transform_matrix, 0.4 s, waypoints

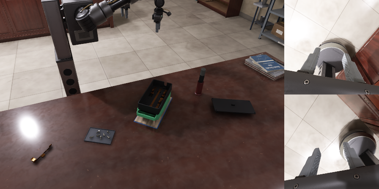R 611 -83 254, 0 0 -100, -59 -81 0, 50. L 455 293 252, 0 -1 -100, 33 -94 1, 50. Base. Camera -59 -1535 922, 27 72 -64, 94 -35 0
right matrix: 0.809 -0.588 -0.001 0.611 -0.588 -0.809 -0.001 -0.083 0.000 0.001 -1.000 0.254; gripper: 0.050
left matrix: 0.944 0.330 0.003 0.455 0.330 -0.944 -0.008 0.293 0.000 0.008 -1.000 0.252; gripper: 0.050
base: 0.000 0.000 0.000

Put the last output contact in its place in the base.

right matrix: 0.819 -0.573 0.005 0.607 -0.573 -0.819 0.005 -0.076 0.002 -0.007 -1.000 0.257
left matrix: 0.940 0.341 0.010 0.445 0.341 -0.940 -0.003 0.297 0.008 0.006 -1.000 0.254
base: 0.027 0.000 -0.014
